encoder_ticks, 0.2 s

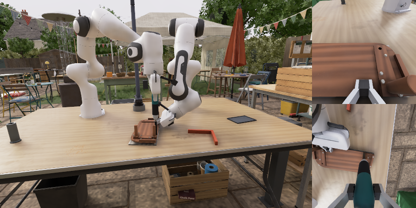R joints 30 25 11 102 -5 54 -43, 560 60 221, 0 1 -100, 100 -6 0, 31. L joints 11 28 9 142 88 54 13, 394 94 34, -21 -83 -52, -97 24 -1, 0. Camera 1301 -38 380, -96 13 -25, 14 99 -3
2391,2330,2173,3207,1991,2657,1554,31,2176,2361,2156,3661,3048,2662,2194,0

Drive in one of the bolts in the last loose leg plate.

2391,2332,2172,3212,1990,2650,1555,22,2178,2371,2156,3658,3052,2656,2190,0
